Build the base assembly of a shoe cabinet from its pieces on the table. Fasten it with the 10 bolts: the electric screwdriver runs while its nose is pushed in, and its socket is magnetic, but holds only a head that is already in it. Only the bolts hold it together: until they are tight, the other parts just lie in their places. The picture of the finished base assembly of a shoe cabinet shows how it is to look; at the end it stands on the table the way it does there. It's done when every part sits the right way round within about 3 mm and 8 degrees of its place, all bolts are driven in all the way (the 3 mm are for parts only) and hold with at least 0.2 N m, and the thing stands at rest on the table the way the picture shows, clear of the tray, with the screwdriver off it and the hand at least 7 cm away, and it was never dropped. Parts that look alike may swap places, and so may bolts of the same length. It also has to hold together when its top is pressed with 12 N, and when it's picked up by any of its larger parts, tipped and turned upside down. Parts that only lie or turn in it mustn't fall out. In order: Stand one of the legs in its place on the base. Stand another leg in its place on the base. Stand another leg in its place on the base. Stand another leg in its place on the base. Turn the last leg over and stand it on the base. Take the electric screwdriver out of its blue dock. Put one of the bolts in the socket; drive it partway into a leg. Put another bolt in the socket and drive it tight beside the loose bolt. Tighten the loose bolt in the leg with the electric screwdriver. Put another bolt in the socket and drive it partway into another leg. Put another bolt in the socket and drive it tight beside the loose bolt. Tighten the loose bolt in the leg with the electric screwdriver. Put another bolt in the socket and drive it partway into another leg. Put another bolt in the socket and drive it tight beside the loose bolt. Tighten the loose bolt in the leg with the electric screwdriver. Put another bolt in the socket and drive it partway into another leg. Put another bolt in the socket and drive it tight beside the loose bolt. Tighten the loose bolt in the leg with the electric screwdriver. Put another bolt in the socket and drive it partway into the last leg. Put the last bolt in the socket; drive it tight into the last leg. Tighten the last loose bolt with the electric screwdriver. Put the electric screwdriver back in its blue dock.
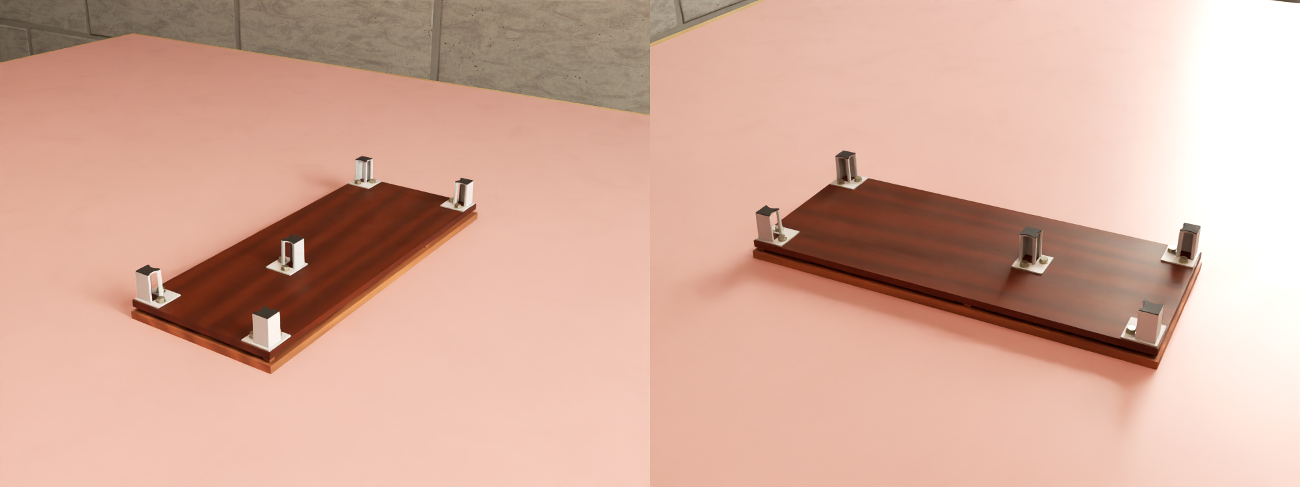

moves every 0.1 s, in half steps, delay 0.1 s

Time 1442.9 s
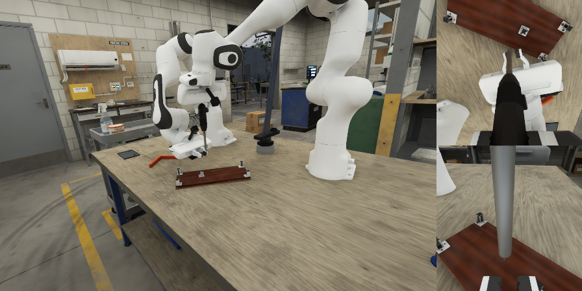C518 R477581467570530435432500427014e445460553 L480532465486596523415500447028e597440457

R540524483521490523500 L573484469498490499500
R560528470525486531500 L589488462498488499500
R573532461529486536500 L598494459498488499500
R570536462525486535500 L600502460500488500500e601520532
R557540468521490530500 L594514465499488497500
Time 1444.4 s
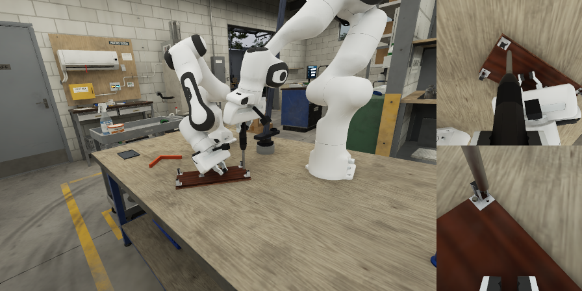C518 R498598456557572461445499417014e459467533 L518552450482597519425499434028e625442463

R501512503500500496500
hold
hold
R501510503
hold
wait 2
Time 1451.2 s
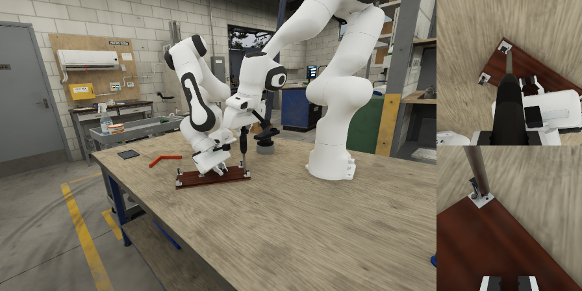C518 R498599456555573461445497417014e460468532 L519556450485597519425501434028e619440461

hold
hold
hold
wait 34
L501500503
hold
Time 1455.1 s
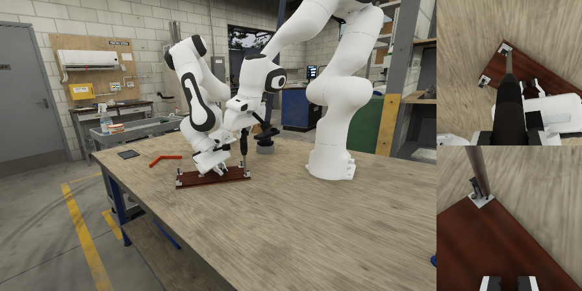C518 R498599456555573461445497417014e460468532 L519557450485597519425501434028e619440461

L501504503499500502500
L502506501
L502506501
L500502500
L500502500
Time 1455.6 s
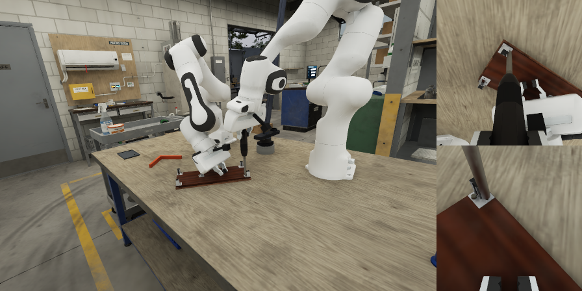C518 R498599456555573461445497417014e460468532 L519558450484597519425501434028e619440461

hold
hold
L500500500
hold
L500502500
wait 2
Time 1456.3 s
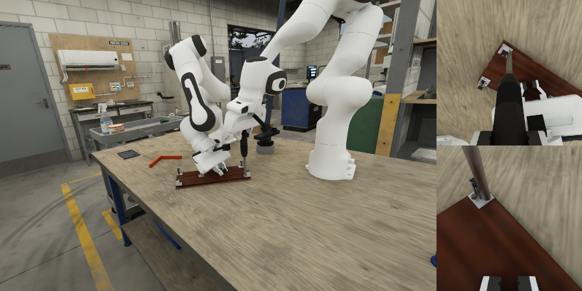C518 R498599456556573461445497417014e460468532 L519559450484597519425501434028e618440461

hold
hold
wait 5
Le498498477
Le498498477
hold
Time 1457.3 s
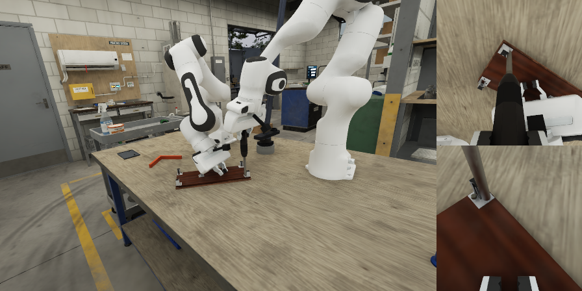C518 R498599456555573461445497417014e460468532 L519559450484597519425501434028e618440460

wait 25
L500502500
L500504500
L500506500
L500508500
hold
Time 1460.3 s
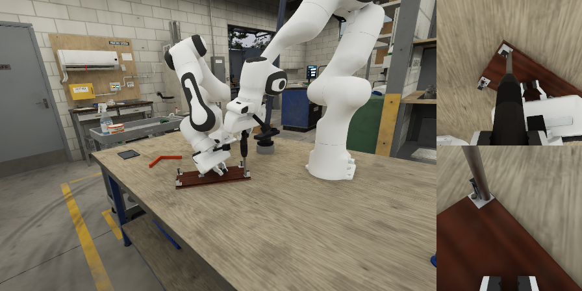C518 R498599456556573461445497417014e460468532 L519559450484597519425501434028e617440458

hold
hold
hold
L500506500
hold
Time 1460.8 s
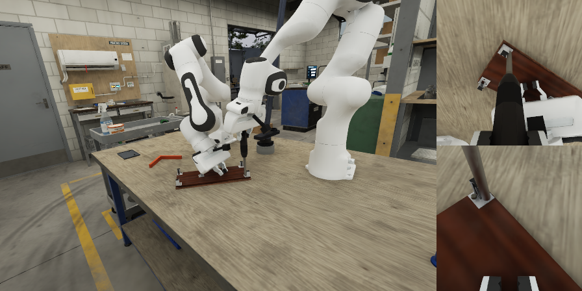C518 R498599456556573461445497417014e460468532 L519559450484597519425501434028e617440458

hold
L502506501
hold
L500506500
L500506500
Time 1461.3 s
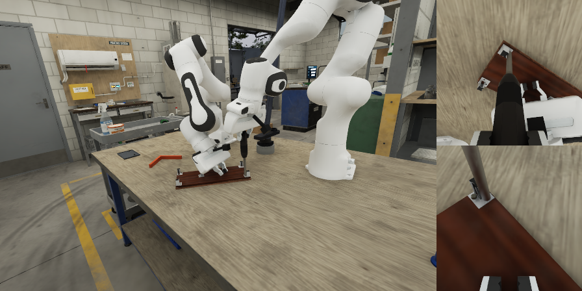C518 R498599456556573461445497417014e460468532 L519560450484597519425501434028e617440458

hold
L500508500
hold
hold
hold
